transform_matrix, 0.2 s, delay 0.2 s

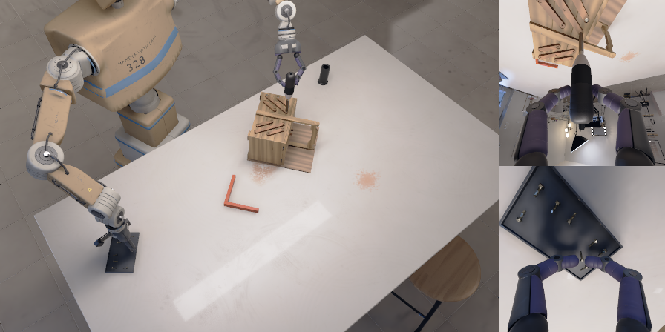R 332 -517 772, -6 2 -100, -96 28 6, 7, tips 0 -12 130, 0 12 130. L 577 187 1083, 40 -46 -79, 74 67 -1, 28, tips 0 22 145, 0 -23 146. Base. Camera 996 -780 2135, -28 47 -84, 85 52 0
right matrix: -0.276 -0.959 -0.060 0.332 -0.961 0.276 0.016 -0.517 0.001 0.062 -0.998 0.772; gripper: 0.007; thumb: 0.000 -0.012 0.130; index: 0.000 0.012 0.130
left matrix: -0.534 0.744 0.402 0.577 0.584 0.668 -0.461 0.187 -0.611 -0.011 -0.791 1.083; gripper: 0.028; thumb: 0.000 0.022 0.145; index: 0.000 -0.023 0.146
base: 0.000 0.000 0.000

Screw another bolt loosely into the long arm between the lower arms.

right matrix: -0.276 -0.959 -0.058 0.332 -0.961 0.276 0.016 -0.517 0.001 0.060 -0.998 0.772
left matrix: -0.534 0.744 0.402 0.577 0.584 0.668 -0.461 0.187 -0.611 -0.012 -0.791 1.077; gripper: 0.013; thumb: 0.000 -0.005 0.133; index: 0.000 0.018 0.124
